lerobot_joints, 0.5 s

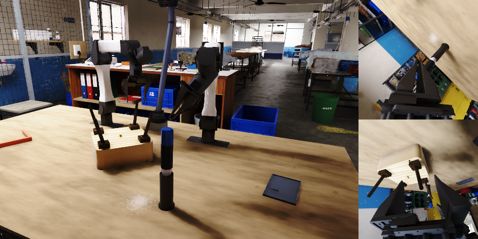R joints 73 -5 94 68 108 30, 179 -22 954, 41 26 -87, -62 78 -5, 74. L joints -13 -3 97 45 58 17, 435 282 985, 66 -39 -64, -8 81 -58, 6. Camera 1135 604 1220, -88 -37 -30, -39 92 2
{"right_j1.pos": 73.1, "right_j2.pos": -4.9, "right_j3.pos": 93.8, "right_j4.pos": 68.1, "right_j5.pos": 108.3, "right_j6.pos": 30.2, "right_grip.pos": 99, "left_j1.pos": -13.0, "left_j2.pos": -3.2, "left_j3.pos": 97.1, "left_j4.pos": 44.9, "left_j5.pos": 57.9, "left_j6.pos": 17.3, "left_grip.pos": 8}

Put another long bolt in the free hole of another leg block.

{"right_j1.pos": 73.1, "right_j2.pos": -4.9, "right_j3.pos": 93.8, "right_j4.pos": 68.1, "right_j5.pos": 108.3, "right_j6.pos": 30.2, "right_grip.pos": 99, "left_j1.pos": -2.4, "left_j2.pos": -12.5, "left_j3.pos": 107.5, "left_j4.pos": 35.0, "left_j5.pos": 52.4, "left_j6.pos": 13.5, "left_grip.pos": 0}
